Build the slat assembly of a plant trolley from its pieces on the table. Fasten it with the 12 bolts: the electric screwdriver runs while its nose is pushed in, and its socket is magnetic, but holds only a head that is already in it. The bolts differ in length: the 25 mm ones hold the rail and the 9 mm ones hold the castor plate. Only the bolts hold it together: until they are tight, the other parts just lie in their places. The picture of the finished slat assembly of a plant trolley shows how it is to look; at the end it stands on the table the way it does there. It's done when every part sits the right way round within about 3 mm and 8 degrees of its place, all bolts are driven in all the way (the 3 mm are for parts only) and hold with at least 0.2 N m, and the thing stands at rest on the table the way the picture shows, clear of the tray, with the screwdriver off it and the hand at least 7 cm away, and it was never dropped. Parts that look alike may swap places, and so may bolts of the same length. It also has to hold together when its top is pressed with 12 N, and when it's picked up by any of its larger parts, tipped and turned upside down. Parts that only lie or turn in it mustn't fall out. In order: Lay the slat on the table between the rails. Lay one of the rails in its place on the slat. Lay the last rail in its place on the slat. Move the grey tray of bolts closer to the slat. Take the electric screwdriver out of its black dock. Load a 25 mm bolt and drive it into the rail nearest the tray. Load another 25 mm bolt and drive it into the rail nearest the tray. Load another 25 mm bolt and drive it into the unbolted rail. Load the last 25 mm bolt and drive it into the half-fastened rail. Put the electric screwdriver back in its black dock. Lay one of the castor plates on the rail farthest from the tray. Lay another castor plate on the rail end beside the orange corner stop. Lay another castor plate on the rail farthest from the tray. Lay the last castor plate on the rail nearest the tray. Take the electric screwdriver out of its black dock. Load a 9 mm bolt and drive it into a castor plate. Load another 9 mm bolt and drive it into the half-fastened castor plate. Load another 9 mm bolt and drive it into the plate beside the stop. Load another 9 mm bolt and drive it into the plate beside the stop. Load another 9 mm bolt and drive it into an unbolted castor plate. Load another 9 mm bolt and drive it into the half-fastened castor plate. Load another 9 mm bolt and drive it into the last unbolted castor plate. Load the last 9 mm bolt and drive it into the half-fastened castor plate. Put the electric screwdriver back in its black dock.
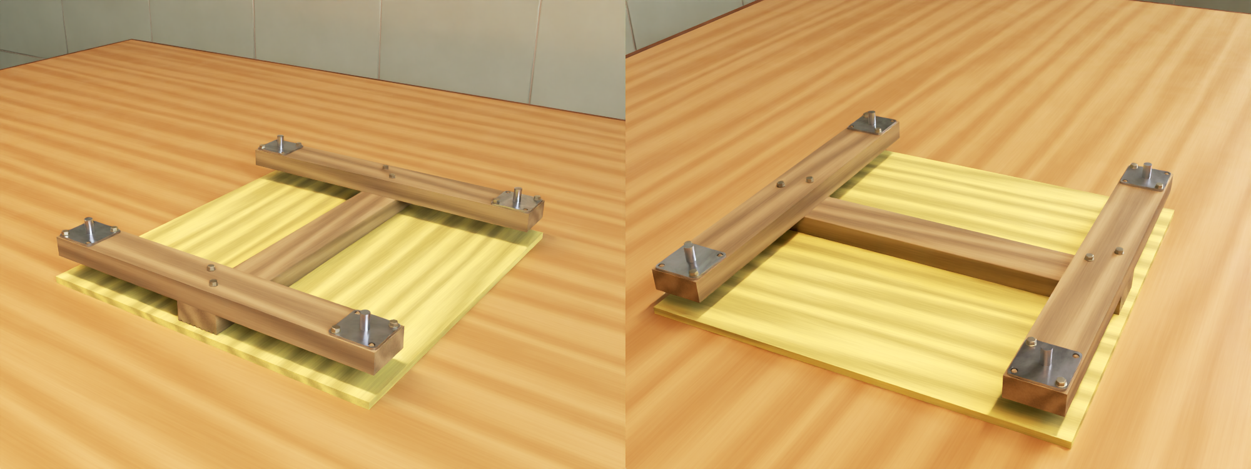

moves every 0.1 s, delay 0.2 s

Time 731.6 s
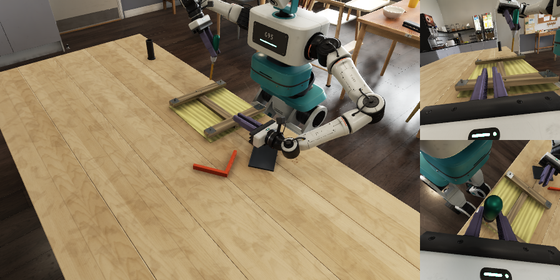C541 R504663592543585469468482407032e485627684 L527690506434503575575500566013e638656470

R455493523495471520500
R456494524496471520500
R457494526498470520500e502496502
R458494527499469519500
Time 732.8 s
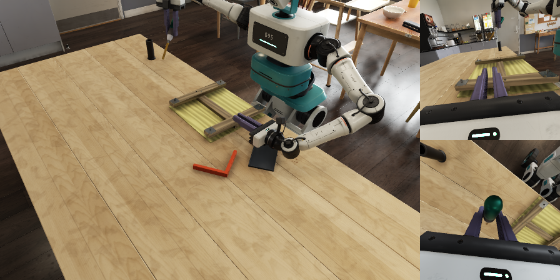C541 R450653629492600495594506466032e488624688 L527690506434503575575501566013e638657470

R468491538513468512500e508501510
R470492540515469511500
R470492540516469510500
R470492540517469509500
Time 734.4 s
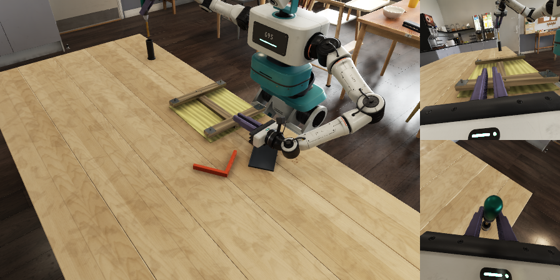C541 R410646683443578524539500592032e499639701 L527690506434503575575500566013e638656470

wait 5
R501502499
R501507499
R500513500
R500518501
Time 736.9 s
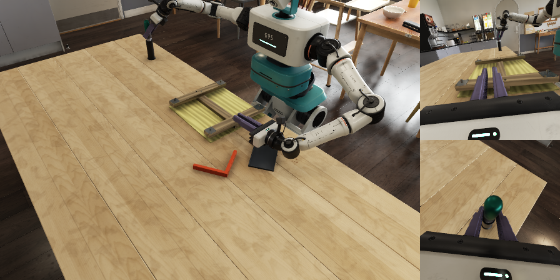C541 R411678682442578523538500593032e509651707 L527690506434503575575500566013e638657470

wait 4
R500502501501501499540
L502498497
L506497492
L513495483
R500502501 L520493473
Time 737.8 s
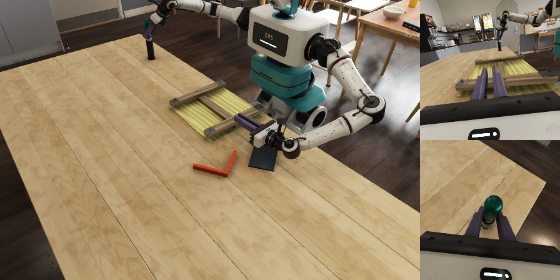C541 R411678682442578524538500592032e508650706 L528689505434502575575500566013e638657470

L524491467
L526489465e508490501
R503496499e500503499 L526489466
R507491497 L524491470
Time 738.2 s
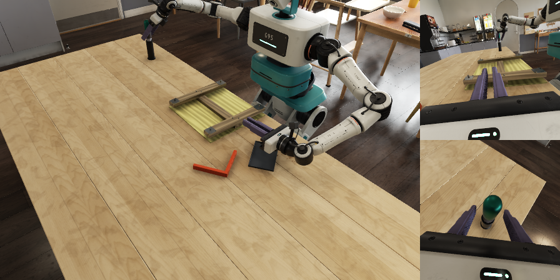C541 R411679683443578525539499592072e508650707 L538685490434503575575500566013e644653471

R513482495 L518493479
R520473492 L511495488
R523469490 L505497494
R523468489
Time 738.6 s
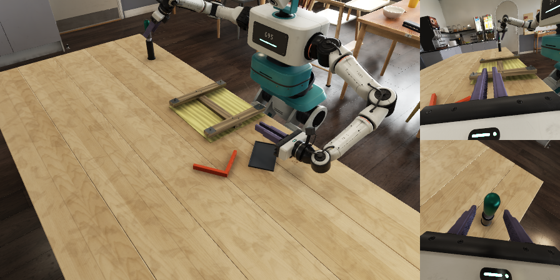C541 R416671680442578525538499592072e509651706 L546682480434503575575500566013e646651472

R518474492
R511483495
R505492498
hold
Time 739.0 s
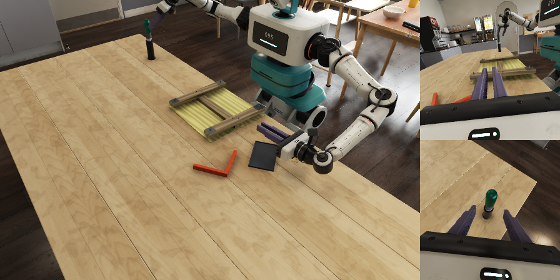C541 R424661677442578525538499592072e507649706 L547682480434503575575500566013e646651472

hold
hold
hold
hold
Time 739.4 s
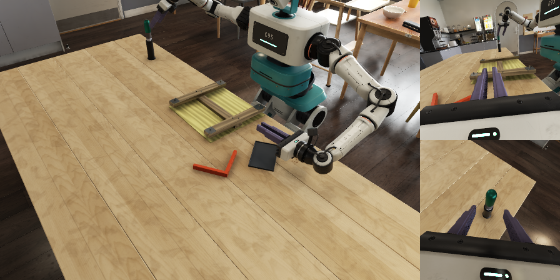C541 R425659677443578525538499592072e507649706 L547682480434503575575500566013e646651472

hold
hold
hold
hold
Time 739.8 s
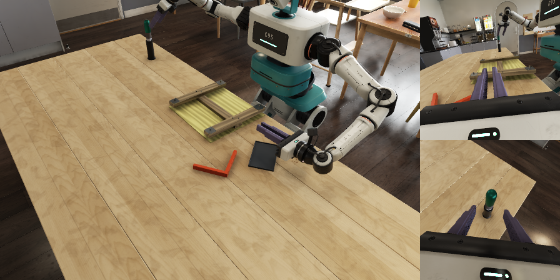C541 R425659677443578525538499592072e507649706 L547682480434503575575500566013e646651472

done
